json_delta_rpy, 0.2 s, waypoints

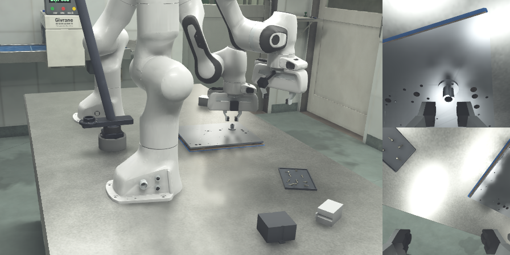R 520 -246 213, 0 0 -100, -41 91 -1, 80. L 491 18 62, 0 -1 -100, 94 -34 0, 23. Camera -304 -1487 591, 36 88 -32, 93 -37 3

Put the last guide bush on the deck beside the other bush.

{"right": {"position": {"x": -0.1, "y": -0.1, "z": 0.1}}, "left": {"position": {"x": -5.3, "y": 26.7, "z": 19.0}, "rotation": {"roll": 0.0, "pitch": 0.4, "yaw": -0.5}, "grip": 0.36}}
